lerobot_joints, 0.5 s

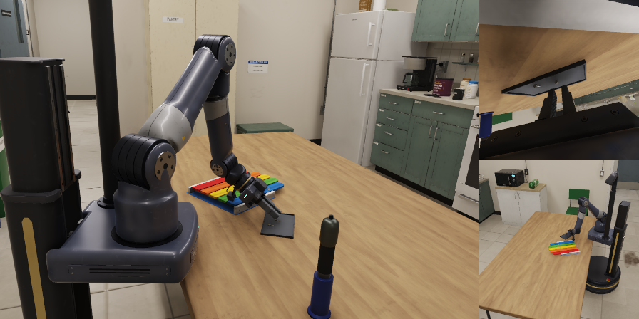R joints -59 55 109 -88 51 -20, 406 235 31, 74 -28 -62, 35 94 0, 13. Torso joints 472. Base. Camera 234 -770 522, 5 95 -30, 100 -4 4
{"j1.pos": -58.7, "j2.pos": 55.2, "j3.pos": 108.7, "j4.pos": -87.9, "j5.pos": 50.5, "j6.pos": -20.3, "grip.pos": 12, "t1.pos": 471.7, "forward.pos": 0.0, "left.pos": 0.0, "turn_left.pos": 0.0}

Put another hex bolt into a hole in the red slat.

{"j1.pos": -58.8, "j2.pos": 57.0, "j3.pos": 108.7, "j4.pos": -90.1, "j5.pos": 50.3, "j6.pos": -18.1, "grip.pos": 12, "t1.pos": 471.7, "forward.pos": 0.1, "left.pos": 0.0, "turn_left.pos": 0.0}
